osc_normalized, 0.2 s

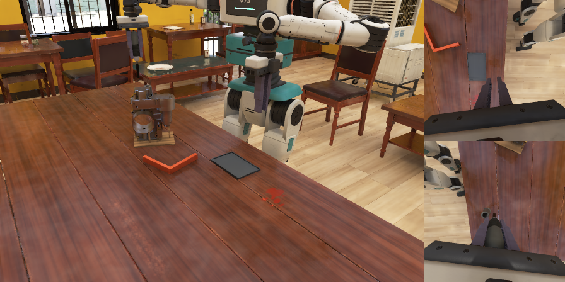R 390 -421 251, 0 2 -100, 92 -38 -1, 30. L 407 291 190, -1 -1 -100, -100 2 1, 17. Base. Camera 1224 860 553, -65 -62 -44, -70 72 1

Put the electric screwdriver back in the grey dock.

[-0.026, -0.029, 0.001, -0.002, -0.004, -0.010, 1.00, 0.022, -0.027, -0.003, -0.002, 0.005, -0.019, 0.73, -0.223, 0.005, -0.051]
